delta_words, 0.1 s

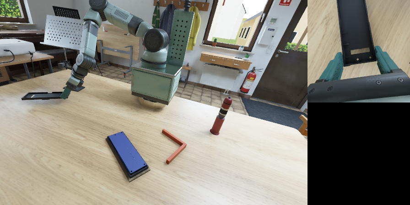R -458 404 724, -54 83 -15, -26 0 96, 72. Camera 458, 6 49 87, 99 -12 0

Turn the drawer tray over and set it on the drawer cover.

R right 16 up 39 near 23 cw 4 tipright 3 close 4
